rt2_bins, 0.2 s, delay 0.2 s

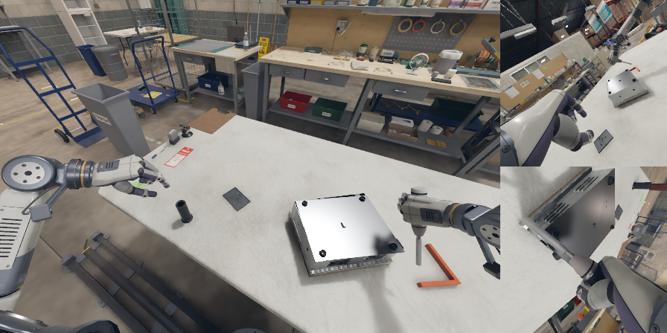R 521 -436 984, 74 -40 -54, 14 88 -46, 0, tips 16 41 123, 17 49 125, 6 42 76, -10 39 74, -22 37 71. L 399 298 1088, 25 -43 -87, -43 75 -50, 16, tips 14 -25 124, 16 -68 126, 7 -43 74, -10 -40 66, -22 -39 59. Base. Camera 131 12 1467, 71 11 -70, 15 -99 0

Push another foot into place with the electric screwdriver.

0 128 128 114 128 128 128 255 128 128 128 128 128 128 128 128 128 128 128 128 128 128 128 128 128 128 128 128 128 213 128 128 128 128 128 128 128 128 128 128 128 128 128 128 128 128 128 128
